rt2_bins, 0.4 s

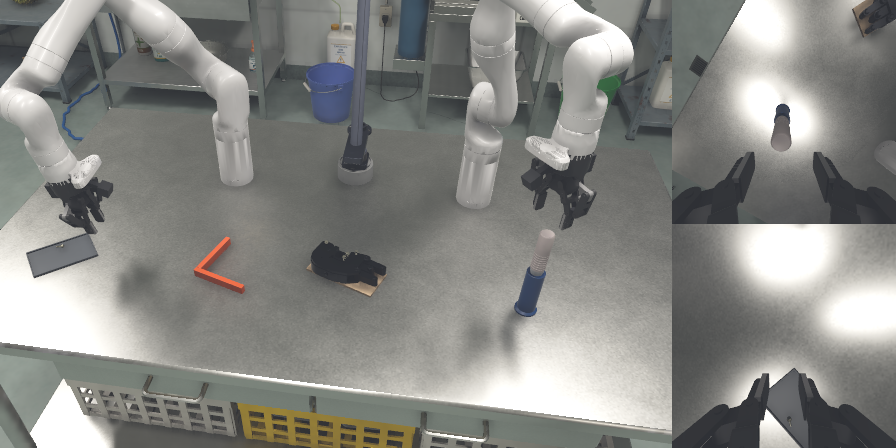R 427 -555 111, -12 14 -98, 99 -4 -13, 32. L 445 432 273, 0 0 -100, -80 -60 0, 62. Camera 1390 158 978, -76 -12 -64, -15 99 0

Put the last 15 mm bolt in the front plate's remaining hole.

0 128 67 110 97 111 114 158 128 128 128 128 128 128 69
